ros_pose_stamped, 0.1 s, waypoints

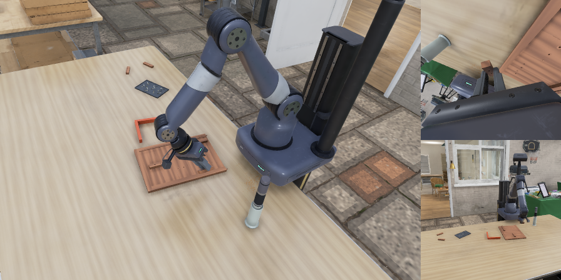R 359 -8 855, -53 27 -80, 33 -80 -49, 15. Base. Camera 780 566 1641, -44 -59 -68, -84 54 8
pose: {position: {x: 0.3585, y: -0.0077, z: 0.8551}, orientation: {x: -0.920, y: -0.235, z: 0.234, w: 0.208}}
gripper: {position: 0.0145}
base: {forward: 0.0000, left: 0.0000, turn_left: 0.000}

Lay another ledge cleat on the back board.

pose: {position: {x: 0.3288, y: -0.0690, z: 0.8433}, orientation: {x: -0.936, y: -0.054, z: 0.331, w: 0.111}}
gripper: {position: 0.0004}
